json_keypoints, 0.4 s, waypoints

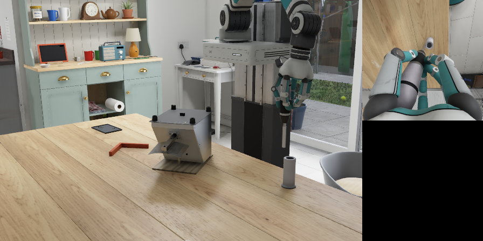R 317 562 277, 11 -10 -99, -42 90 -14, 17, tips 0 -32 149, 15 -3 145, 5 5 140, -5 9 141, -17 3 145. Base. Camera 1339 1481 571, -54 -81 -24, -83 56 -2
{"arm": {"points": [303.7, 574.4, 395.7, 324.4, 545.5, 279.6, 309.0, 578.4, 274.4], "thumb": [0.0, -31.7, 149.3], "index": [14.5, -2.7, 145.4], "middle": [5.5, 5.0, 139.8], "ring": [-4.8, 8.7, 141.3], "little": [-17.1, 3.4, 144.7]}, "base": [0.0, 0.0, 0.000]}

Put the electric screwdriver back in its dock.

{"arm": {"points": [285.2, 595.3, 377.4, 304.3, 574.4, 260.3, 294.6, 593.8, 257.3], "thumb": [-1.0, 2.5, 130.6], "index": [2.6, -3.7, 139.4], "middle": [-3.5, -1.1, 132.8], "ring": [4.0, -5.1, 129.8], "little": [7.9, -16.6, 132.7]}, "base": [-0.2, 0.0, 0.000]}
